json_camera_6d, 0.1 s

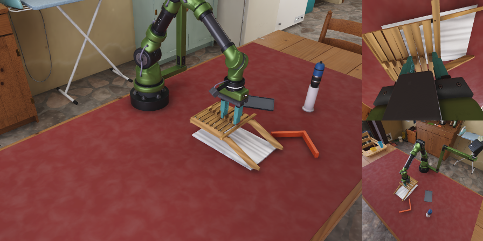R 177 -13 1180, -1 82 57, 72 40 -57, 46. Camera 771, 1 -82 -58
{"arm": {"position": [0.177, -0.013, 1.180], "rotation": [0.698, -0.406, 0.590, 0.716, 0.403, -0.570], "gripper": 0.046}}

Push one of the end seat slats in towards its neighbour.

{"arm": {"position": [0.176, -0.013, 1.181], "rotation": [0.698, -0.407, 0.590, 0.717, 0.403, -0.569], "gripper": 0.043}}
